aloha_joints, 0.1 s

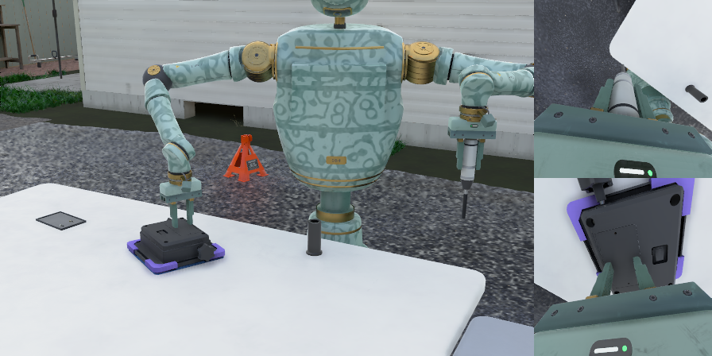R joints 32 83 -69 112 84 -65 13, 288 -439 94, -1 0 -100, 63 -78 -1, 36. L joints 64 77 -60 128 123 -116 88, 346 340 302, 0 0 -100, 0 -100 0, 34. Torso joints 407. Base. Camera 1952 6 742, -95 -11 -29, -12 99 -1
[1.114, 1.340, -1.048, 2.236, 2.155, -2.020, 1.536, 0.31, 0.564, 1.453, -1.209, 1.948, 1.465, -1.142, 0.231, 0.33, 0.407, 0.000, 0.000, 0.000]

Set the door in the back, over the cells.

[1.117, 1.340, -1.047, 2.237, 2.159, -2.023, 1.538, 0.00, 0.577, 1.487, -1.196, 1.990, 1.495, -1.168, 0.243, 0.33, 0.407, 0.000, 0.000, 0.000]
